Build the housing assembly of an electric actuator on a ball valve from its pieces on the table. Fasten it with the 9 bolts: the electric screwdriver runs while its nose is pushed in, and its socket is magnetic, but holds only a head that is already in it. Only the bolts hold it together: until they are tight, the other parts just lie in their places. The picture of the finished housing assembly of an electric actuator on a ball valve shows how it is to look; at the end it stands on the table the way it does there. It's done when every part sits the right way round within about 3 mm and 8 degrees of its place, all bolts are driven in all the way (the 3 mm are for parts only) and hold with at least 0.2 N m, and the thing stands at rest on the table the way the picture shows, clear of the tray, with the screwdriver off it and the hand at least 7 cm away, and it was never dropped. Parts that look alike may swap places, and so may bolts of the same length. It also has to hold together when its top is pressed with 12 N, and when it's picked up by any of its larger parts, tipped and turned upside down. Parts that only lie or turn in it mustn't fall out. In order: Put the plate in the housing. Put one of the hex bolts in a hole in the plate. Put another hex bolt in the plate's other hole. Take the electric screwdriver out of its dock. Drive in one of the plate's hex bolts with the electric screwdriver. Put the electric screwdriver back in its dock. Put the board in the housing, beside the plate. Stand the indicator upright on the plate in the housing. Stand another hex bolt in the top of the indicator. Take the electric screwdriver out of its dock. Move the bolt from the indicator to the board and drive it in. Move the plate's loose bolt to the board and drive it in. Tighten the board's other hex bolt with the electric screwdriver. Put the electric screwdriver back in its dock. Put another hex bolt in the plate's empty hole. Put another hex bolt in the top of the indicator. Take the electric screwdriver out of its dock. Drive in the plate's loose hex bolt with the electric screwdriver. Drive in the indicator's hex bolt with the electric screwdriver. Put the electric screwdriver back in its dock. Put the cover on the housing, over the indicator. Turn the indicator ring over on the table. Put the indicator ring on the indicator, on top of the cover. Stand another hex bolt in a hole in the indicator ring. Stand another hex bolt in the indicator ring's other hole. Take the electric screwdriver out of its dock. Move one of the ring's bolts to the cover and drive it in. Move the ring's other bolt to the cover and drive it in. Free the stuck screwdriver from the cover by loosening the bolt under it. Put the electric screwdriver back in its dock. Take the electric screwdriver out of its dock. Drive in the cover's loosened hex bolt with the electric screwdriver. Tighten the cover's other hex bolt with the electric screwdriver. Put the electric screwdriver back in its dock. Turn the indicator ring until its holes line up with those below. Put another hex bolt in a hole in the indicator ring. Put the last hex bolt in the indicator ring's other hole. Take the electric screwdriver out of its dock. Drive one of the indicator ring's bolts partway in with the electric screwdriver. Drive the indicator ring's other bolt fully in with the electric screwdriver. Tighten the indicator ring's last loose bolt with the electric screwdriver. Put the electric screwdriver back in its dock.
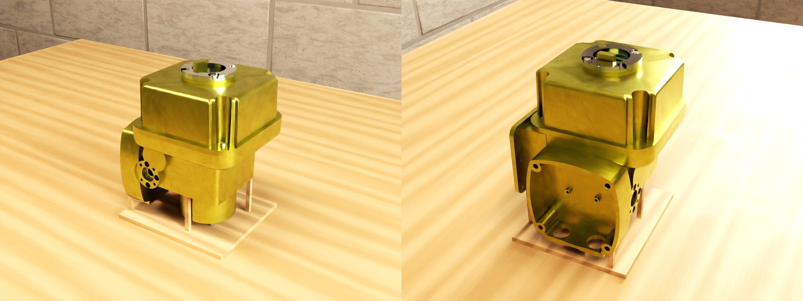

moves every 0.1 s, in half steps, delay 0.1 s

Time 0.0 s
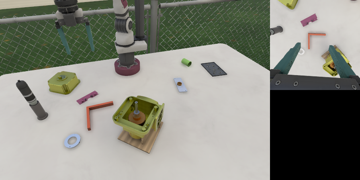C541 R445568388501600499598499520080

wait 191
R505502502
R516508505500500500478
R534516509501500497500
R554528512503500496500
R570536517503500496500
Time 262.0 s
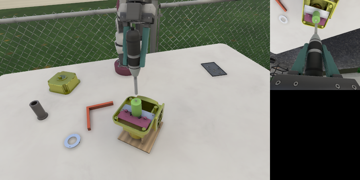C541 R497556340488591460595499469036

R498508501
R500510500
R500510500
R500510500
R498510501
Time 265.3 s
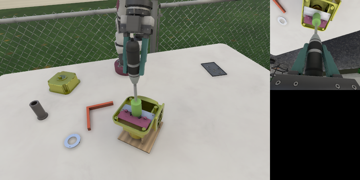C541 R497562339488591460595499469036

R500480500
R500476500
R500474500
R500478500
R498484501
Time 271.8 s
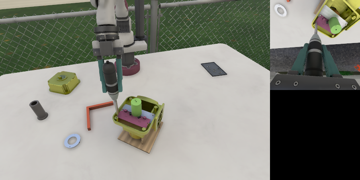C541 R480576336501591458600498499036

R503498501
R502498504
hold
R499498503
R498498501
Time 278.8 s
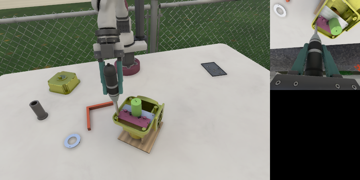C541 R480578337501590457600498499036

R500506500
R500508500
hold
hold
hold
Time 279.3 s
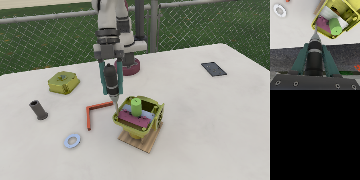C541 R480578337501590457600498499036

R500508500
hold
hold
hold
hold
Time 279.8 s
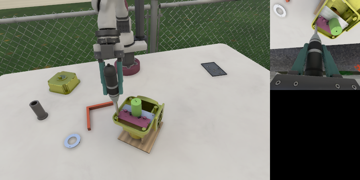C541 R480579337501590457600498499036

hold
hold
hold
hold
hold
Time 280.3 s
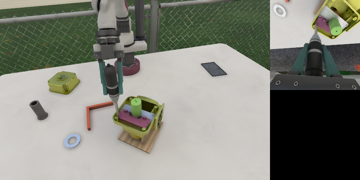C541 R480579337501590457600498499036

hold
hold
hold
hold
hold
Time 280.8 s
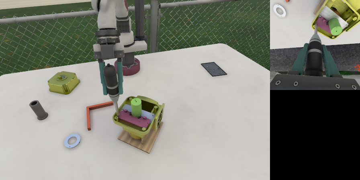C541 R480579337501590457600498499036

hold
hold
hold
hold
hold
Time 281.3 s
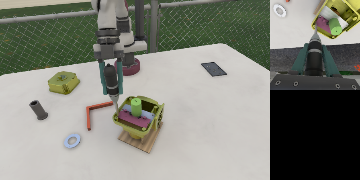C541 R480579337501590457600498499036

hold
hold
hold
R500504500
R500502500
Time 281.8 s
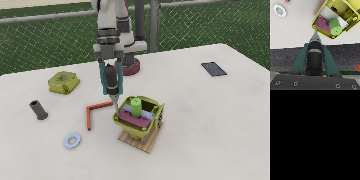C541 R480578337501590457600498499036

R501500502
R501500502
R501498502
R500498500
R500496500
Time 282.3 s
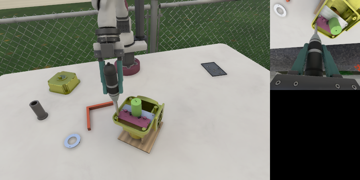C541 R481578337501590457600498499036

R500492500
R500490500
hold
hold
R500500500
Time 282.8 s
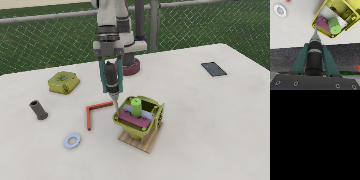C541 R481577337501590457600498499036

hold
R500502500
R500504500
R500504500
R500504500
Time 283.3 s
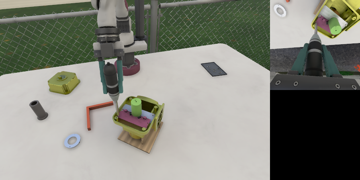C541 R481578337501590457600498499036

R500506500
hold
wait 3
R500506500
hold
R500506500
